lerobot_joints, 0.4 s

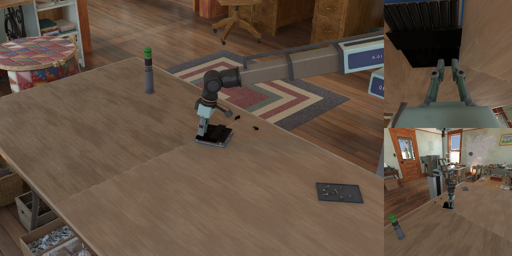R joints 41 79 162 162 -3 -69 23, 654 -538 43, 9 -16 -98, 89 45 1, 16. Torso joints 685. Base. Camera 1781 723 1040, -56 -66 -50, -76 65 -1
{"j1.pos": 40.8, "j2.pos": 79.2, "j3.pos": 162.1, "j4.pos": 162.1, "j5.pos": -3.4, "j6.pos": -69.4, "j7.pos": 23.3, "grip.pos": 17, "t1.pos": 685.0, "forward.pos": 0.0, "left.pos": 0.0, "turn_left.pos": 0.0}

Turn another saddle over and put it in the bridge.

{"j1.pos": 41.6, "j2.pos": 80.6, "j3.pos": 136.4, "j4.pos": 136.4, "j5.pos": -4.8, "j6.pos": -72.0, "j7.pos": 33.0, "grip.pos": 17, "t1.pos": 685.0, "forward.pos": 0.0, "left.pos": -0.1, "turn_left.pos": 0.0}
